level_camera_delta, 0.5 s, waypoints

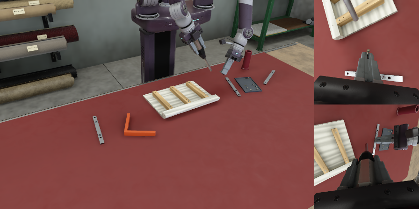R 207 540 1223, 50 85 17, 74 -52 43, 33. L 361 692 1278, -41 84 -34, 0 38 93, 2. Base. Camera 1543, 1 58 81, 100 -1 0

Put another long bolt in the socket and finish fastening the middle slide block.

R518500500499502490467 L482494490519450526501 B500500500
